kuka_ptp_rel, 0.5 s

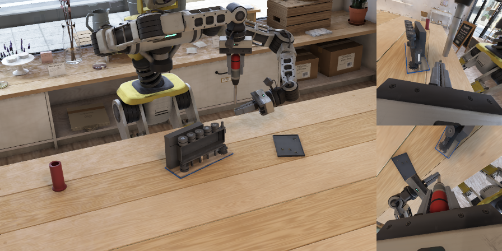R joints 113 -12 -92 72 -65 90 116, 358 146 1037, -3 2 -100, -53 -85 0, 31. L joints 49 62 -72 94 -31 70 -103, 361 156 874, -25 -93 -26, -97 26 1, 2. Torso joints 368. Base. Camera 1830 -756 1752, -79 38 -47, 45 89 -4

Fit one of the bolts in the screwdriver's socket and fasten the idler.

R: PTP_REL {A1 -1.38, A2 4.12, A3 -0.79, A4 6.72, A5 -2.15, A6 -4.63, A7 1.95}
R: GRIP(21.1)
L: GRIP(0.0)
